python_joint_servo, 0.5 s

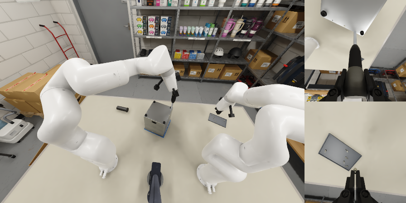R joints -36 1 17 131 2 46 148, 487 -477 907, 5 1 -100, -19 98 0, 2. L joints 7 -4 35 102 20 63 134, 414 -80 1146, 6 -42 -91, 99 14 0, 34. Camera -81 9 1568, 68 8 -73, 11 -99 0
right.servo_j([-0.634, 0.020, 0.294, 2.279, 0.027, 0.800, 2.590])
right.gripper.move(0.002)
left.servo_j([0.124, -0.068, 0.608, 1.780, 0.355, 1.098, 2.337])
left.gripper.move(0.034)

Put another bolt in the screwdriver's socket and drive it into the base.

right.servo_j([-0.565, 0.002, 0.328, 2.175, 0.176, 1.039, 2.053])
left.servo_j([0.124, -0.071, 0.608, 1.797, 0.359, 1.082, 2.331])
left.gripper.move(0.020)
